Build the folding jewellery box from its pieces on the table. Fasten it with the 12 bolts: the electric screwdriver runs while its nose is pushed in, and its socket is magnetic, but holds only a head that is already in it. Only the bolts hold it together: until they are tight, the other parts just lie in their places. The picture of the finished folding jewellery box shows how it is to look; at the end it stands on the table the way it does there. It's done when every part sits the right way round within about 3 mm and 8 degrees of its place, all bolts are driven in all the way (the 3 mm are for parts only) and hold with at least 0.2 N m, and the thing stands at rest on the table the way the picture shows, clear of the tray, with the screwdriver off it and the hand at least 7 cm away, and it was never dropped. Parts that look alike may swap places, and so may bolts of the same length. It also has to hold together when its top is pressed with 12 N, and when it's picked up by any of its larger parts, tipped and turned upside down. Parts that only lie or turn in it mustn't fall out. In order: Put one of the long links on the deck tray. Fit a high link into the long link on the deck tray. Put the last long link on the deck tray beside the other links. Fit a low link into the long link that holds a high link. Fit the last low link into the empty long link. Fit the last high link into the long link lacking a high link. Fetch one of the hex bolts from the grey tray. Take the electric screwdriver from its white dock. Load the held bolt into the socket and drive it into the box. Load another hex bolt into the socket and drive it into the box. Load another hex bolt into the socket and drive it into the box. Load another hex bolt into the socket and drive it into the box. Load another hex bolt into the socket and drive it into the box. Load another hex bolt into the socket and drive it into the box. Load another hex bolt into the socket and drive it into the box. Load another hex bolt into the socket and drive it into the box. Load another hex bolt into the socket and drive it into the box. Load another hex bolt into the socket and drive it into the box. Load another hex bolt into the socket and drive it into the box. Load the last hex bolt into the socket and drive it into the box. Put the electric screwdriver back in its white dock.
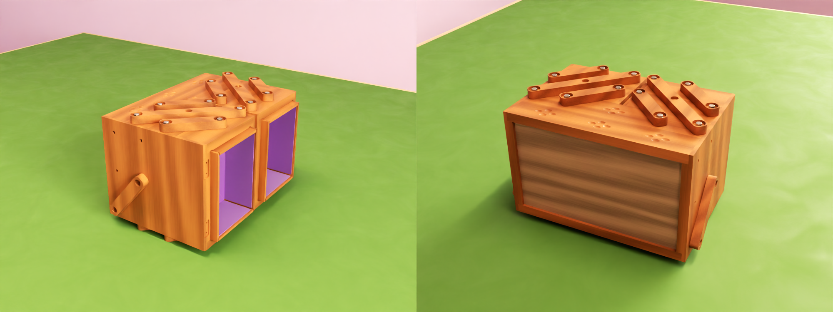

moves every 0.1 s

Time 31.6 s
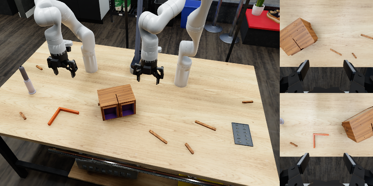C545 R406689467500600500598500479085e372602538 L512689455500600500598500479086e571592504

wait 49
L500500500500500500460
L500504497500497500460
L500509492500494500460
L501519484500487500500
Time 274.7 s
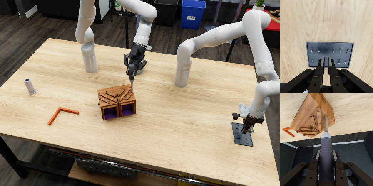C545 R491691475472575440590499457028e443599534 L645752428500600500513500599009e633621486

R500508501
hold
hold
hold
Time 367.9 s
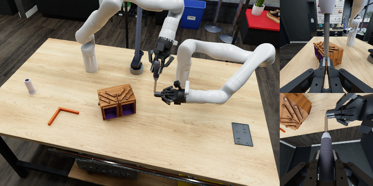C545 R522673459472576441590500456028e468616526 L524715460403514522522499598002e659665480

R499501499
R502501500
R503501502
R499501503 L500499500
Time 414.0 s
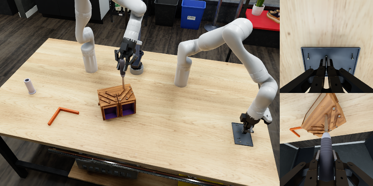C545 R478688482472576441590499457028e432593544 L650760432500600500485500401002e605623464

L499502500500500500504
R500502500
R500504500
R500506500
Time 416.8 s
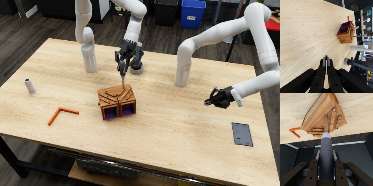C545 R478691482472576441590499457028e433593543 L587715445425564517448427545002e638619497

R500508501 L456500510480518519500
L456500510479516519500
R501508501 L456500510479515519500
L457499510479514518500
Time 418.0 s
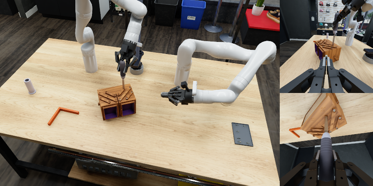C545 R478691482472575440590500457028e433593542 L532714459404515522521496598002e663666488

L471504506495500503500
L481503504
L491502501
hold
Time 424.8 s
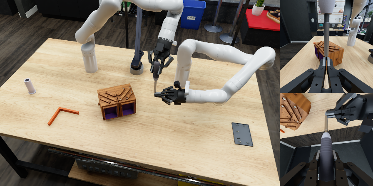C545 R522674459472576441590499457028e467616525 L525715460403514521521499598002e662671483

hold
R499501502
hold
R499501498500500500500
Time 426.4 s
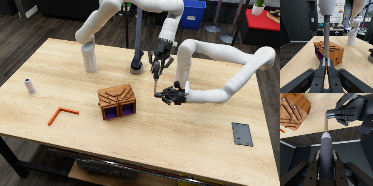C545 R522675459472576441590500456028e468616525 L525716460403515521521499598003e662671483

R502511500
R502508500
R502505499
R502501499
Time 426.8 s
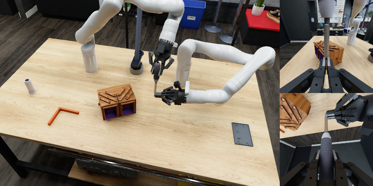C545 R522676459472576441590500457028e469617525 L525716460403515521521499598003e662671483

R501499500
R500498500
R500499500
hold
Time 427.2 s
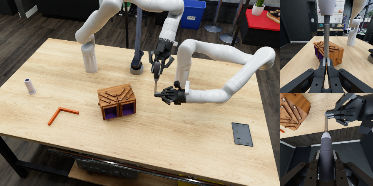C545 R522674459472576441590499457028e468616525 L525715460403515521521499598002e662671482

hold
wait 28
L500499500500500500514
L500499500500500500503
R500500500
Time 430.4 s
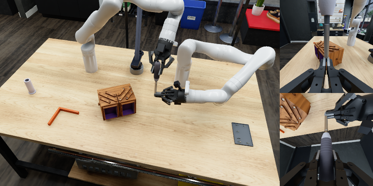C545 R522675459472576441590499457028e468616525 L525715460403515521521499598006e662671483

hold
R499498499 L501501499
R496494501 L506500499
R491491502 L515500496501500500500
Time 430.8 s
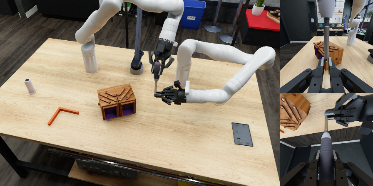C545 R522675459473576441590499457028e468616525 L525715460403514521522499598010e662671483

R477492504 L529501492507498495500
R467497507 L539504490514497490500
R461503509 L540507490520495485500
R459507510 L537510491524493481500e479441508
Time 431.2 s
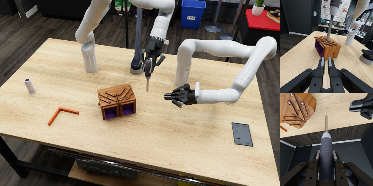C545 R509674461472575440590499457028e455607528 L540716456405523520515478596008e662658490

R457508510 L536511491526491480500
R458507510 L537511490526490480500
R459507511 L537512490525489480500
R459509510 L535512490524487480500
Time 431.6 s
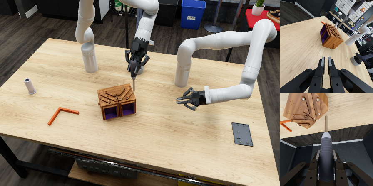C545 R491678465472575440590499457028e440598534 L556721452411542519490442581008e651636492

R460509511 L534512491524485480500
R463509510 L534511491523484481500
R466509510 L534511491521484481500
R477509507 L534511492520483481500
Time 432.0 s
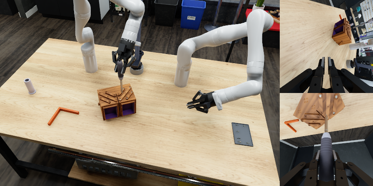C545 R475682469472575440590499457028e428593542 L571726448421559517455426551008e640624492

R489509503 L534511493519481482500
R497506501 L535511493518480482500
L535511492517480482500
R500500500 L535510491516480483500
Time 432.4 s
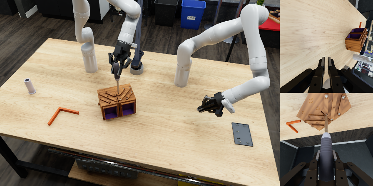C545 R471685470472576441590499457028e427592543 L586731445434574514427433512008e630616490

L534511491515478483500
L533511491513477483500
L533510491512477484500e477491491
L534510491511476484500
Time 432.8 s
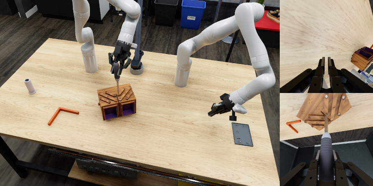C545 R471685470472576441590499457028e427592543 L601736442448585511416453472008e622613487

L533510491510475484500e476493490
L533510492509474484500
L533509492508474485500e477496489
L534509491506474485500e476498486
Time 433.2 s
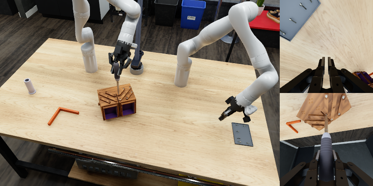C545 R471685470472576441590499457028e427592543 L616740438465593507427478435008e613611482

L533511491505473485500e474501483
L532512491504473486500
L530514492503473486500e478505482
L528515493502472486500
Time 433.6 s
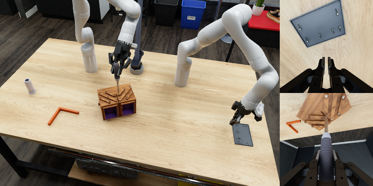C545 R471685470472576441590499457028e427592543 L631745435483598503457495410008e604613474

L524516495501473487500
L516517498500478489500
L507515499499484492500
L501509500499492495500
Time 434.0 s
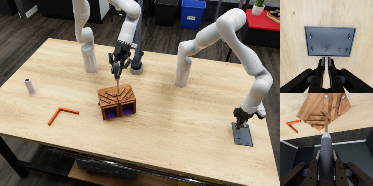C545 R471685470472576441590499457028e427592543 L638752433498600500490500401008e597615469

L500503501500498498500
hold
hold
hold
hold
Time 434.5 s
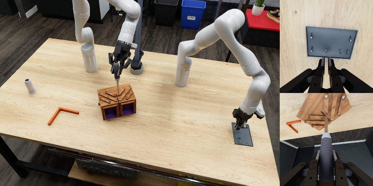C545 R471685470472576441590499457028e427592543 L638752433499600500491500400008e596615468

hold
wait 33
R500500501e499501496 L501504500
R500502501 L504509499500499500500
R500504500 L505514500
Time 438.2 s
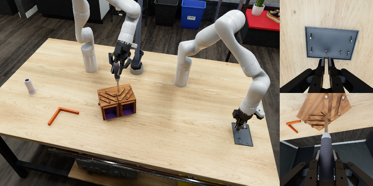C545 R471685470472576441590499457028e427592542 L639754433499600500492500400008e597616467

R500505500 L503514500
R500503500 L501512500
R500502500 L500509500
L500505500
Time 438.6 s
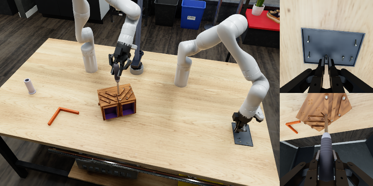C545 R471687470472576441590499457028e427593541 L640759433499600500492500400008e599619465

L499504501
R500500500
R501500501 L500502500
R500500501
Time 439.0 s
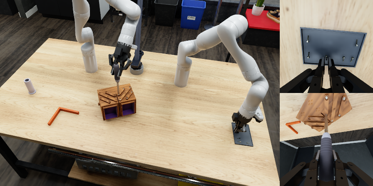C545 R471688470472576441590499457028e427593541 L640760433499600500492500400008e599619465

R499500501
R499500499
R499500498
R500500498
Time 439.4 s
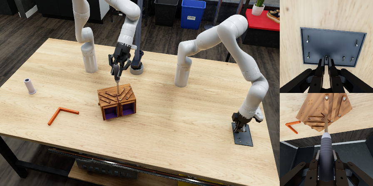C545 R471688470472576441590499457028e427593541 L640760433499600500492500400008e599619465

R501500500
R501501501
R501502501
R500501500
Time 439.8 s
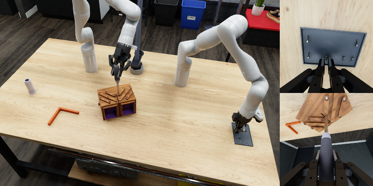C545 R471689470472576441590499457028e427593541 L640760433499600500492500400008e599619465

hold
hold
hold
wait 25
L500502500500500500503
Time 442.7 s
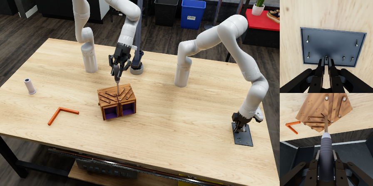C545 R471689470472576441590499457028e427593541 L640760433499600500492500400008e599619465

L500502500500500500495
hold
hold
L500502500500500500495
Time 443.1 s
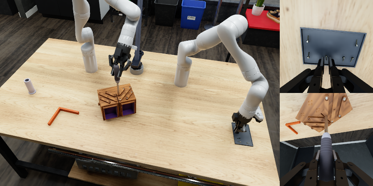C545 R471689470472576441590499457028e427593541 L640760433500600500493500400008e599619465

hold
hold
hold
L499502500500500500497
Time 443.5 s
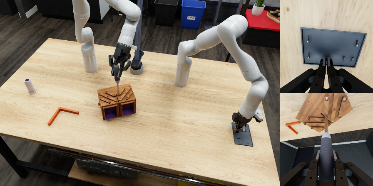C545 R471689470472576441590499457028e427593541 L640760433500600500493500400003e599619465

hold
hold
R500502500
R500504500
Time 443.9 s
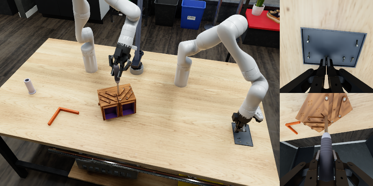C545 R471689470472576441590499457028e428593540 L640760433500600500493500400002e599619465

R500506500
R500506501
R500507501
R500507501
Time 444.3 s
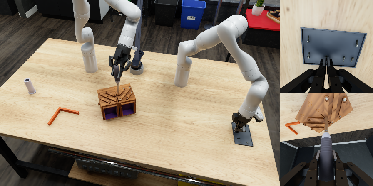C545 R471690470472575440590499457028e428593540 L640760433500600500493500400002e599619465

R500508501 L499498500
L499491500
L497480500500505500500
L494469501500512500500
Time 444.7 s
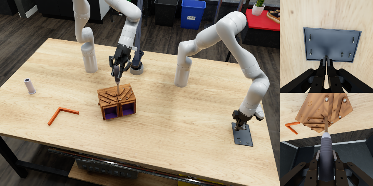C545 R472690470472575440590499457028e428593540 L639754434500600500487500401002e598617467

R500507500 L487462503500521500500
L482457504500531501500
L478456505500536501500
R500507500 L477457506501538502500
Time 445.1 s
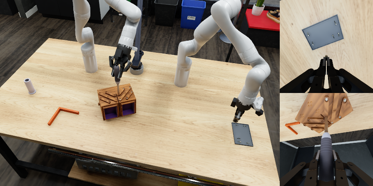C545 R472690470472575440590499457028e428593540 L630736435499600500444499417002e593605480

L474462506501537503500
R500507500 L471468507500536505500e508484533
L467476509500535507500e518488533
L467481508499533507500e520492528
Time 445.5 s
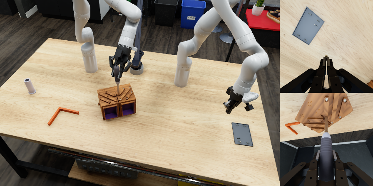C545 R472691470472575441590499457028e429593540 L617723438492600502409493459002e595598494

R500507501 L466485508499531509500e521496523
L466488508498530510500e521499518
R500507500 L466490507497529511500
R500507500 L466492508497527512500e520503509
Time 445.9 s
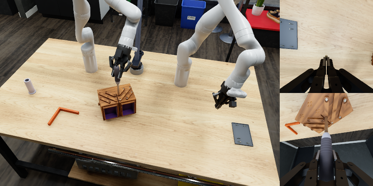C545 R472691470472575440590499457028e429593540 L602717441480598504402480503002e601596503

L467495508497526513500
R500508501 L468497508496525515500
L467498507495524516500
L467499507494522517500
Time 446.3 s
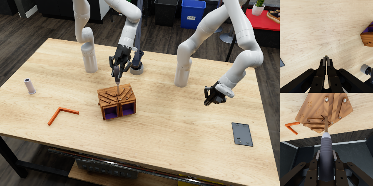C545 R472691470472575440590499457028e429594540 L587716445462592508417462540002e609598505

R500508500 L466500508494521517500
L467500508493521518500
R500508500 L467500508491521520500e534518494
L468500508490520521500
